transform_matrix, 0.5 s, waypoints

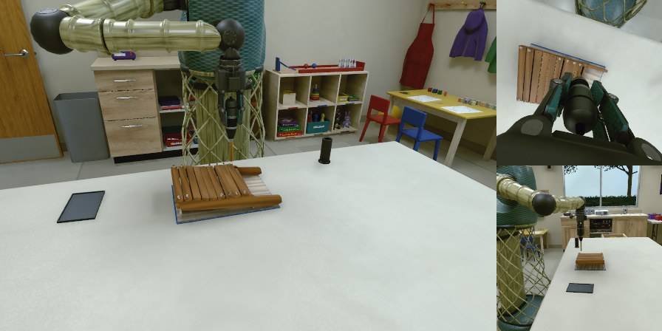R 563 25 234, -1 1 -100, -21 98 1, 35. Base. Camera 1463 4 517, -89 8 -45, 8 100 2
matrix: -0.978 -0.210 -0.006 0.563 -0.210 0.978 0.009 0.025 0.004 0.010 -1.000 0.234; gripper: 0.035
base: 0.000 0.000 0.000

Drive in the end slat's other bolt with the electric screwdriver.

matrix: -0.978 -0.209 -0.004 0.666 -0.209 0.978 0.009 0.055 0.002 0.010 -1.000 0.236; gripper: 0.025
